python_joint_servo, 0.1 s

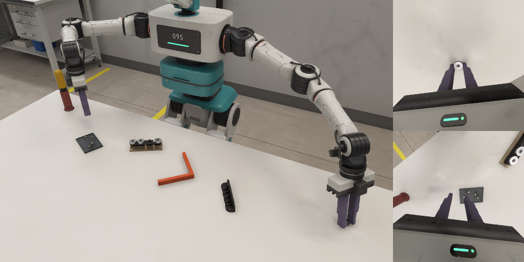R joints 90 57 -87 106 -89 93 -92, 447 -278 122, 0 0 -100, 63 78 0, 38. L joints 71 67 -81 32 -90 66 -166, 447 758 15, 16 18 -97, -76 65 0, 26. Torso joints 298. Base. Camera 1188 650 799, -71 -39 -59, -47 88 -2
right.servo_j([1.575, 0.996, -1.517, 1.852, -1.554, 1.621, -1.602])
right.gripper.move(0.038)
left.servo_j([1.237, 1.174, -1.413, 0.550, -1.567, 1.149, -2.901])
left.gripper.move(0.026)
torso.move(0.298)
base.move(0.000, 0.000, 0.000)

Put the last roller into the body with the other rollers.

left.servo_j([1.246, 1.183, -1.414, 0.565, -1.573, 1.156, -2.895])
left.gripper.move(0.016)
